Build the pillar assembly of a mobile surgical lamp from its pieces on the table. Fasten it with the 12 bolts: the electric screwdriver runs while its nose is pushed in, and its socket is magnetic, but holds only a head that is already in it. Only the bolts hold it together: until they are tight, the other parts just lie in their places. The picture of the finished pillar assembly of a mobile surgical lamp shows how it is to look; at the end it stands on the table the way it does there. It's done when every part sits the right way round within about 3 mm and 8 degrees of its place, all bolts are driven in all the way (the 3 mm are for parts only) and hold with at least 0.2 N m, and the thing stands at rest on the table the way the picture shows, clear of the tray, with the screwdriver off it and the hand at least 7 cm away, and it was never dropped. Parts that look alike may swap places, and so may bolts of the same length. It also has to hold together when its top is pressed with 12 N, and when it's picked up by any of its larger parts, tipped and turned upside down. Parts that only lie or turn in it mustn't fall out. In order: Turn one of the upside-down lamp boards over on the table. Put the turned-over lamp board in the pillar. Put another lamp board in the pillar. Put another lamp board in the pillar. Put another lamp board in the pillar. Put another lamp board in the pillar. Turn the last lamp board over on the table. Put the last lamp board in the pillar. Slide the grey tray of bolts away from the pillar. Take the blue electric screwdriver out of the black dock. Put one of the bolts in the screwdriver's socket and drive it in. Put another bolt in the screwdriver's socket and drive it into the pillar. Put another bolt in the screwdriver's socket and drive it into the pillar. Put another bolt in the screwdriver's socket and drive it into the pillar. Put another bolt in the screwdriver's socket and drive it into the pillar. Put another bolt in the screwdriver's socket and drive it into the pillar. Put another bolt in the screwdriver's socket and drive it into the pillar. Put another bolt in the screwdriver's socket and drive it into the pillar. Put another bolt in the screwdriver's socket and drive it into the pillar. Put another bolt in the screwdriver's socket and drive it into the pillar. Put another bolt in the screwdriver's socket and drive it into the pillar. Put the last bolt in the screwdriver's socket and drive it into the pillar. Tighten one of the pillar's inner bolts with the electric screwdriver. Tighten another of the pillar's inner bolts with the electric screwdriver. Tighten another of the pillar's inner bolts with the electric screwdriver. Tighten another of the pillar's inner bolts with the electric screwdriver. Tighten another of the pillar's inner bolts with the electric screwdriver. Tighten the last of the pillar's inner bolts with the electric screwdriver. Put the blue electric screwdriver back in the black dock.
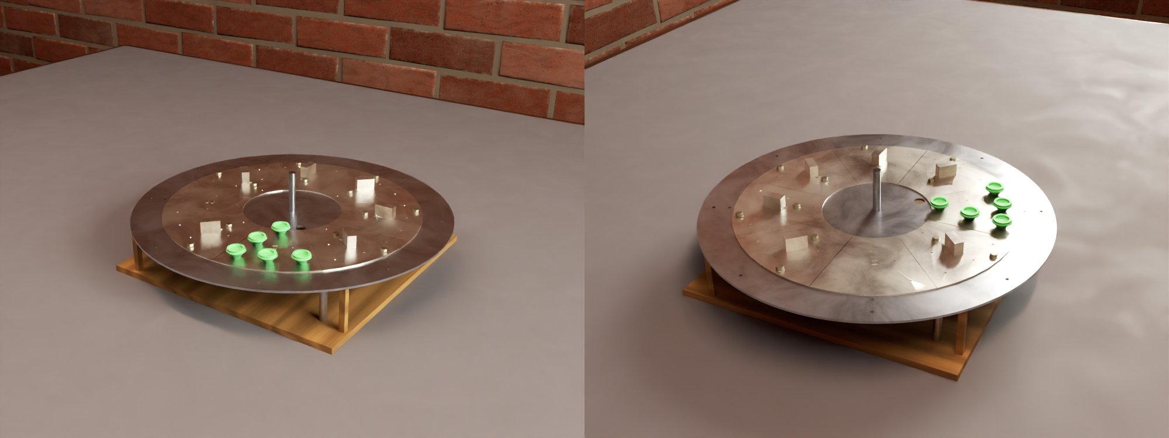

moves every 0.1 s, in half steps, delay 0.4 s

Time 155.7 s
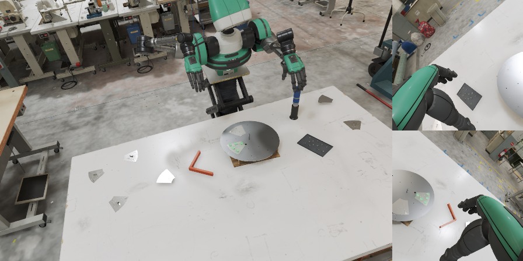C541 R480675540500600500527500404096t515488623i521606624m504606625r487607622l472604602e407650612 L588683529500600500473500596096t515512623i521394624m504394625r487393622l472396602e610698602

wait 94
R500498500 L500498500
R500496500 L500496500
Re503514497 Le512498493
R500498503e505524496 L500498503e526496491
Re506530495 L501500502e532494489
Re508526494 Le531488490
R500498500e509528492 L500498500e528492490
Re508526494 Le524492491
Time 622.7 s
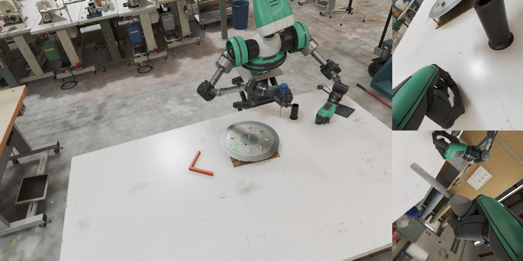C541 R589705517543507410589514544000t536565602i520536571m505535571r491530567l479529565e486726597 L643767546500600500576501564000t518461605i519448606m507455563r490457556l478458551e684737639

Lt500504501i499496502
Li499496502
L501502502t500503501i499496502
Ri501509486 L501500502i499496502
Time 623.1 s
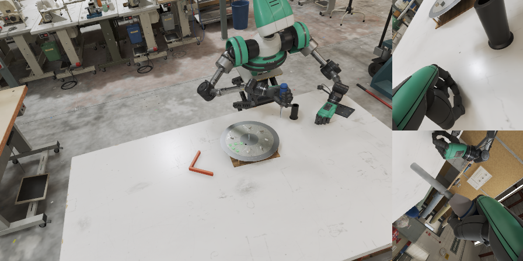C541 R589705517543507410589514544000t536565602i520536571m505535571r491530567l479529565e486726597 L643768546500600500576500564000t518462604i520447605m507455563r490457556l478458551e684737639

L500494500t500502501i499496502
L502488499i499497502
L506482492t500499500i500498501m500500501r500501501l500500501
L513480487t500498500m500501505r500502503l500502504
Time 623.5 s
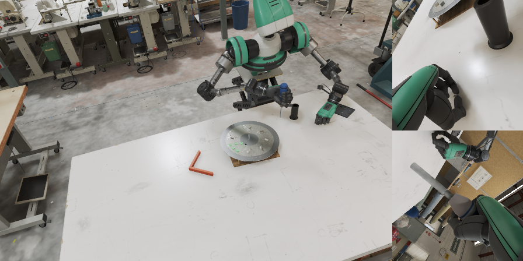C541 R589705517543507410589514544000t536566601i520536571m505535571r491530567l479529565e486726597 L643767547500600500577500564001t518466605i519445605m507455563r490457556l478458551e684737639

L512486490m500500506r500503504l500501503
L505494496t500500501m499500506r500501506l501501505
Rt498506496 Lm499500506
Lr500501503l500500503
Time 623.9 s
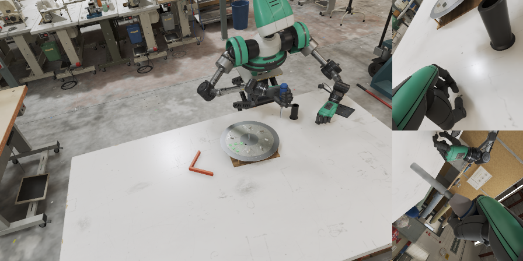C541 R589705517543507410589514544000t536565601i520536571m505535571r491530567l479529565e486726597 L644765545500600500576500564003t518466605i518441607m507456564r490458557l478458552e684737638

Lr500500502l500500502
Lm500500501r500500502
Lm500500501r500500502
Ll501501501
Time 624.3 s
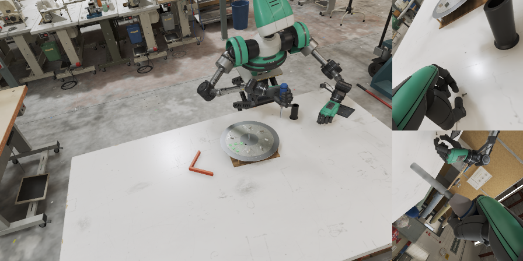C541 R589705517543507410589514544000t536565601i520536571m505535571r491530567l479529565e486726597 L645764544500600500576500564002t518466606i519440608m506456573r490460564l478460558e684735636

L501498502
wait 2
Rt498507497 L497502503500502500500
L491508508498508501500
L486514509498512501500
L492516506500510500500
L497514503
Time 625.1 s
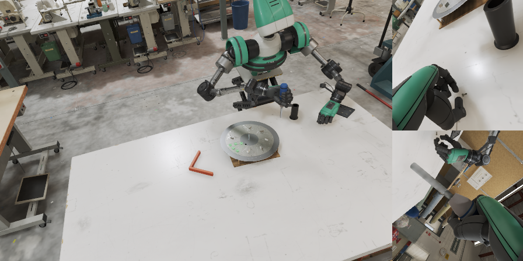C541 R589705517543507410589514544000t536565601i520536571m505535571r491530567l479529565e486726597 L645764544500600500576500564003t518466606i519440608m506456574r490460566l479461559e684735636

Rt497508495 L498508501
hold
Li499500501
hold
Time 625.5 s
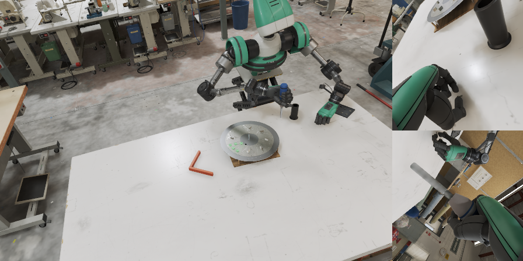C541 R589705517543507410589514544000t536565603i520536571m505535571r491530567l479529565e486726597 L643766546500600500580500559003t518466606i519440608m506456574r490460566l479461559e684736637

Rt498508494
Rr500510483 Lt500497500i500503501
L501504502t500495500i501504500
Li501505500
L501506502i501505500
Li499500500
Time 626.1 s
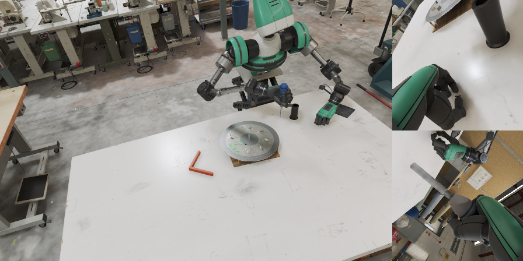C541 R589705517543507410589514544000t536565602i520536571m505535571r491530567l479529565e486726597 L643767546499600500581501559002t518466606i518441607m506456574r490460566l479461559e683737637

Rr499510483 L503506503t500502499i500501499
Lt500499498i500503498m500500498r500499498l500500499
Lt500497497i501505497m500500497r500500497l500500497
L501506502i501505498m500500497r500500497
